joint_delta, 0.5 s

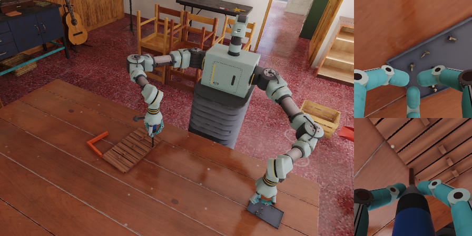R joints 92 43 -97 101 -122 104 10, 500 -227 123, -2 -2 -100, -96 -27 3, 21, tips 0 -19 146, 17 6 146, -16 9 146. L joints 70 50 -77 78 -134 102 79, 548 381 31, 1 0 -100, 11 99 0, 14, tips 0 15 133, 13 -7 132, -13 -7 132. Torso joints 314. Base. Camera 1290 244 997, -71 -30 -64, -45 89 8

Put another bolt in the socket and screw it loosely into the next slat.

R505500498501500506500485t498522488i478494488m523477479 L500500500501500500501501t500500500i500500500m500500500 B500500500
